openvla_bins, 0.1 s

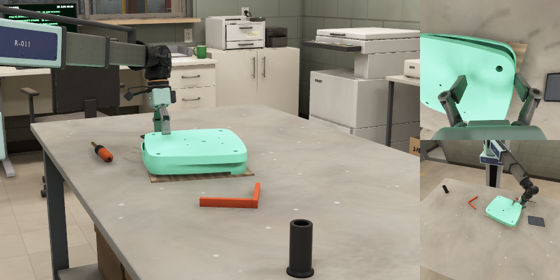R -141 -17 1813, 8 100 2, -29 0 96, 91. Base. Camera 473, -1 -97 -23

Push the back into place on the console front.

128 128 128 128 128 128 238 128 128 128
